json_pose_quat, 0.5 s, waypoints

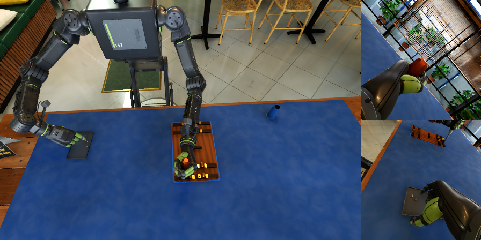R 434 -296 41, -29 -4 -96, 33 93 -14, 53, tips 15 0 124, 15 93 125, 6 43 74, -10 40 66, -21 39 59. L 688 190 178, 68 -73 5, -73 -68 -11, 0, tips 35 -64 102, 20 -37 68, 5 -36 68, -9 -32 64, -22 -30 62. Base. Camera 860 226 824, -53 0 -85, 4 100 -2
{"right": {"position": [0.434, -0.296, 0.041], "rotation": [0.140, -0.178, -0.973, 0.047], "gripper": 0.053, "thumb": [0.015, 0.000, 0.124], "index": [0.015, 0.093, 0.125], "middle": [0.006, 0.043, 0.074], "ring": [-0.010, 0.040, 0.066], "little": [-0.021, 0.039, 0.059]}, "left": {"position": [0.688, 0.190, 0.178], "rotation": [0.252, 0.615, -0.311, 0.679], "gripper": 0.000, "thumb": [0.035, -0.064, 0.102], "index": [0.020, -0.037, 0.068], "middle": [0.005, -0.036, 0.068], "ring": [-0.009, -0.032, 0.064], "little": [-0.022, -0.030, 0.062]}, "base": [0.000, 0.000, 0.000]}

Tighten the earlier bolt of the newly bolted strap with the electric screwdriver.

{"right": {"position": [0.433, -0.296, 0.041], "rotation": [0.140, -0.179, -0.973, 0.047]}, "left": {"position": [0.688, 0.190, 0.186], "rotation": [0.251, 0.615, -0.313, 0.678], "thumb": [0.035, -0.066, 0.102], "index": [0.021, -0.047, 0.057], "middle": [0.005, -0.046, 0.058], "ring": [-0.010, -0.043, 0.053], "little": [-0.022, -0.041, 0.047]}}
